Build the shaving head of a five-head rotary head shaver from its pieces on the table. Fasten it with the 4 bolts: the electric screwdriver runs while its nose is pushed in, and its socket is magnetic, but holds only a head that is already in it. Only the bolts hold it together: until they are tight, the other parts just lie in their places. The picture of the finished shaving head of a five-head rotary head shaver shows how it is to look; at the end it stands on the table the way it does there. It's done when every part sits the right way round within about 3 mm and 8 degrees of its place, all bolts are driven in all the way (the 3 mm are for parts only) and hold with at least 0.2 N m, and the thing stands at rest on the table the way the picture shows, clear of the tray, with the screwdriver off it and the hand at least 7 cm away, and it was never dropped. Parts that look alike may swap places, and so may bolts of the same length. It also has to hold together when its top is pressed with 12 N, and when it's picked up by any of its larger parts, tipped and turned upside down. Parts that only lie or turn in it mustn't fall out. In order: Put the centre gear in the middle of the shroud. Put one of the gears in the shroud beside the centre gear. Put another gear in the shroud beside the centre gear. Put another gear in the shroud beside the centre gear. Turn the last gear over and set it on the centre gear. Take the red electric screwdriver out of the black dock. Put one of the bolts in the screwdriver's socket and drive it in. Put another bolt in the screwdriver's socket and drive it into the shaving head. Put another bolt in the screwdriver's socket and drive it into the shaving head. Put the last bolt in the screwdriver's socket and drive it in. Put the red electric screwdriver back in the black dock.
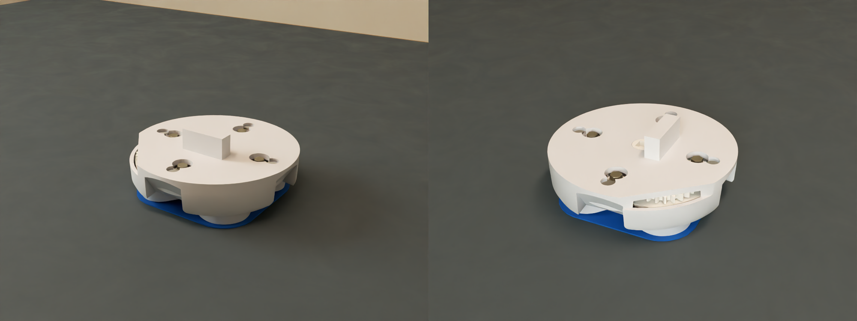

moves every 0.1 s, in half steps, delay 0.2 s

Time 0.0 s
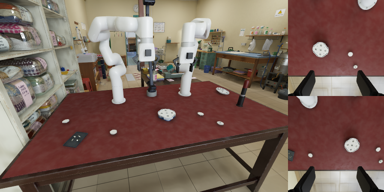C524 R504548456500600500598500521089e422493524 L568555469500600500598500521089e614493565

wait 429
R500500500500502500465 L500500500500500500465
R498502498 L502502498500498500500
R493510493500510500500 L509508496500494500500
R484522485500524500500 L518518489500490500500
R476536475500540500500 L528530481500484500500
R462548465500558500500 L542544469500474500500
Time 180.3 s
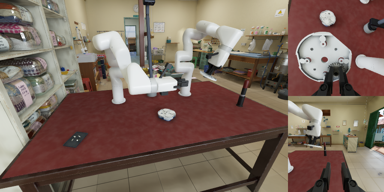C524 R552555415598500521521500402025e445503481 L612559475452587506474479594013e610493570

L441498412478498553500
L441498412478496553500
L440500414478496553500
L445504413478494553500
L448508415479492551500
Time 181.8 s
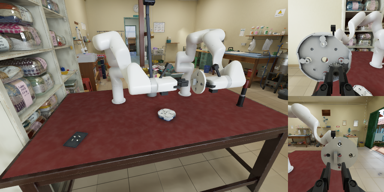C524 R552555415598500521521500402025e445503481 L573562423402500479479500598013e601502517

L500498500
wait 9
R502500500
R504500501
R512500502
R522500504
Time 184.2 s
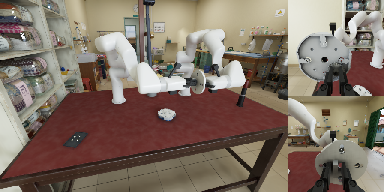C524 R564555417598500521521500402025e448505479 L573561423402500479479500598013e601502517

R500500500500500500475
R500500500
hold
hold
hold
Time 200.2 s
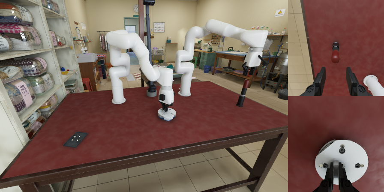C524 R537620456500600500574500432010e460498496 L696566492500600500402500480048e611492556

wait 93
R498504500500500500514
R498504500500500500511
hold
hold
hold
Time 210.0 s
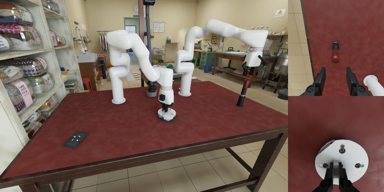C524 R536620455500600500574500432022e460499496 L696566492500600500402500480048e612492556

hold
L500502500
R502498500 L500504500
R500494500 L500510498
R500484500 L501524496
R496476499500502500500 L501538496
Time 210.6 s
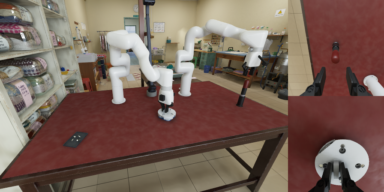C524 R536620456500600500574500432021e460498496 L696566492500600500402500480048e612492556

R491466496500510500500 L501548496
R479462490500522500500 L501546494
R461464481500542498500 L501542496
R438472473500562498489 L503532496
R423478464499576496500 L502526500
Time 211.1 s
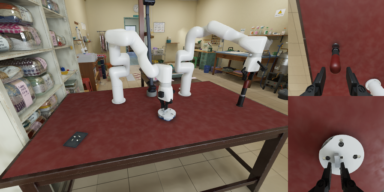C524 R532611453501600499561499421021e455495503 L696578490500600501402500480048e612492551

R419482465499584496500 L500522500
R413486462501586496500 L500524500
R411486462501588496500 L500524498
R413488464501586494500 L500518500
R409490461503588494500 L500516500
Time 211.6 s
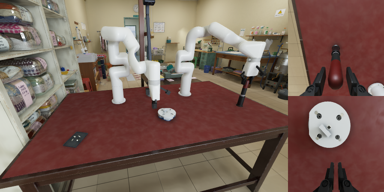C524 R509606443503600497487498401010e448492514 L697585490500600500402500480048e612492548

R411494462503586494500
R415496462503588494500 L500504498
R417498465503586494500
R413498464503588494500 L500500500500500500460
R415500466503586494500 L500498500500500500460
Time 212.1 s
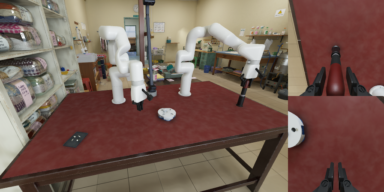C524 R488604433506600496422502438010e444491519 L697587490500600500402500479048e613493546

R413504466505586495500 L500500500500500500460
R413506464505586493500 L500500500500500500460
R411506462503588492500 L500500500500500500465
R413508462505588493500
R415510462505588493500
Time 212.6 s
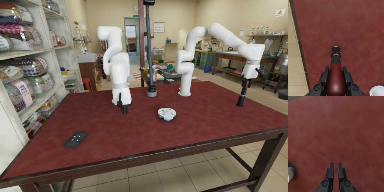C524 R464605423508599494402509517010e442491516 L697587490500600500402500479031e613493546

R414512460505588493500
R414516460506588491500
R416516460506586491500
R414518460508588491500
R415518462508588489500
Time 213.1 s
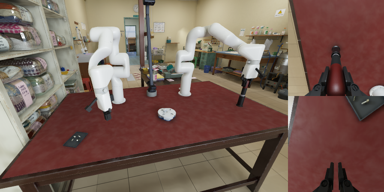C524 R441608412511599492448512584010e439493505 L697587490500600500402500479031e613493547

R417520465508586489500
R415522464508584491500
R420528469508578491500e472522452
R434532474508568491500
R455532480505550493500
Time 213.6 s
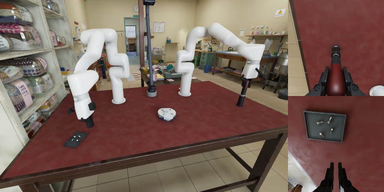C524 R417614402513599491527505596010e433498491 L697587490500600500402500479031e613493546

R474528487503528496500
R481524494500516500500
R496514497
R502506498500500500500
hold
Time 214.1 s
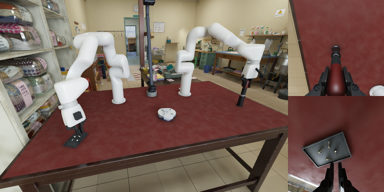C524 R407622398514598490558500581010e430502484 L697587490500600500402500479031e613493546

hold
hold
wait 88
R500502502 L500496500
R497504504498498498500 L500486500
R493506505495494493500 L500472500
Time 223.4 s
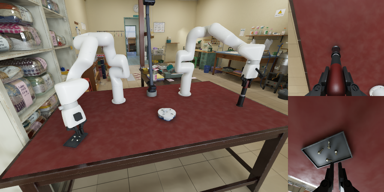C524 R408622398514599490558500582010e430502484 L697587490500600500402500479031e613492547

R491508506493492493500 L500454498
R493508507495492493500 L498438498
R495506505495492493500 L498426498
R493504503497496495500 L496424499
L487430496500502500500
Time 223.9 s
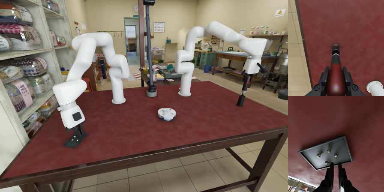C524 R406624400521597487552501586010e427502484 L696573490500600500402500479031e612492552

L471444491500502500500
L449464481500506500500
L430476473500508500500e499502549
L416492473500508500500
L407500473500510500500
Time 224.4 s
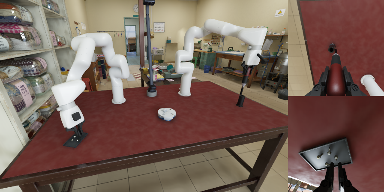C524 R406624400522597487552500586010e427502484 L683562485500600500401500484031e611492562

L408500471500510502500
L404500466500510502500
L406498467500510500500
L404498466500510500500
L404498466500510502500
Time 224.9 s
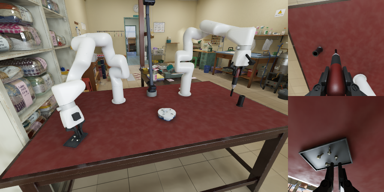C524 R406624400522597487552500586010e427502484 L660562477501600500400501492031e609493572

L406500469500510502500
L404500468500510500500
L400498468500510500500
L401498472500510500500
L403500474500510500500
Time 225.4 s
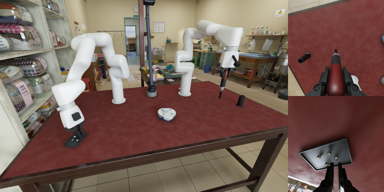C524 R406624400522597487552500586010e427502484 L633562468501600500400501502031e609493572

L401498474500510500500
L403500472500510502500
L406500471500510502500
L404498470500510500500
L404496470500510500500
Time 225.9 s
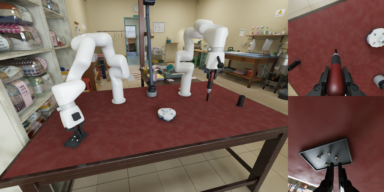C524 R406624400522597487552500586010e427502484 L604563459500600500401500512031e607492567

L406498471500510500500
L405500473500510500500
L404498470500510500500
L404498470500510500500
L405500473500510500500
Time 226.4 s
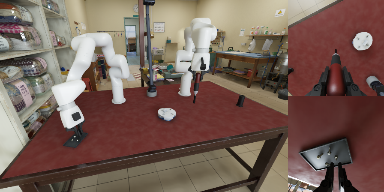C524 R405624400522597487552500586010e427502484 L580562452500600500402500521031e603491556

L404500470498510502500
L403502472500510502500
L403500472500510500500
L401502474500510500500
L403502474498510500500
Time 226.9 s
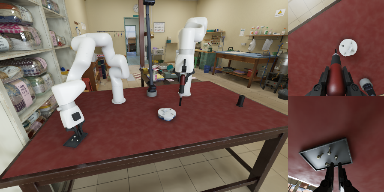C524 R405624400522597487552500586010e427502484 L551563443500600501405500531031e596493541

L407500473498510502500
L403498474500510502500
L407500477500510500500e450530450
L416502479498508500500
L436500484498506500500
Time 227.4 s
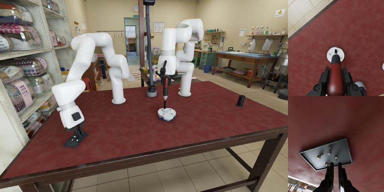C524 R406624400522597487552500586010e427502484 L525564436500600501408500540031e584499527

L460496487500504500500
L479498492
L488498498500502502500
hold
hold
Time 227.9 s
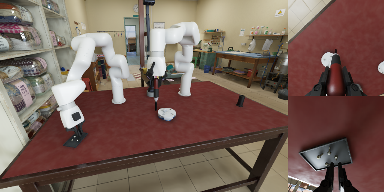C524 R405624400522597487552500586010e427502484 L517564434500600500409500542031e578504521

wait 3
R500502500
R500504500
R502506500
R502508500
R500512500
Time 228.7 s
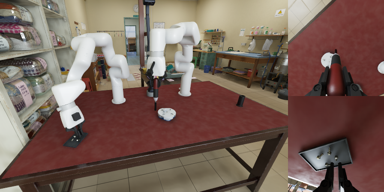C524 R406625400522597487552500586010e426503484 L517564434500600500409500543031e578504521

R500512500
R500508500
hold
R500502502
hold
